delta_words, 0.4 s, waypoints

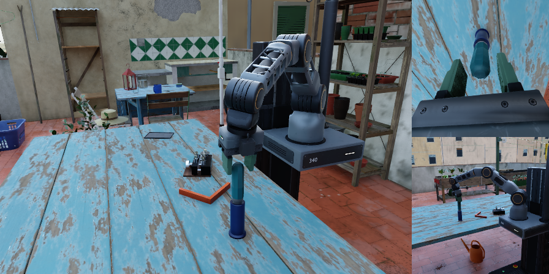R 73 310 677, -5 98 17, 95 0 30, 49. Base. Camera 1277, -1 32 95, 100 3 0

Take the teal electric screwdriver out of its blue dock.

R down 38 away 1 cw 1 close 7 B500500500
